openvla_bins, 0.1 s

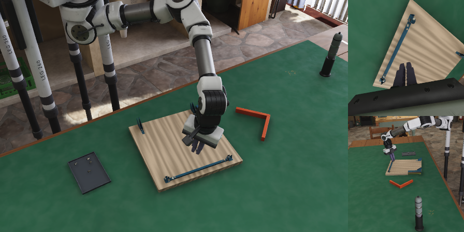R 72 105 1095, -14 63 77, -89 -42 18, 6. Base. Camera 896, 0 -74 -67

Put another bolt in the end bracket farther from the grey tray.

136 127 129 133 112 108 15 128 128 128
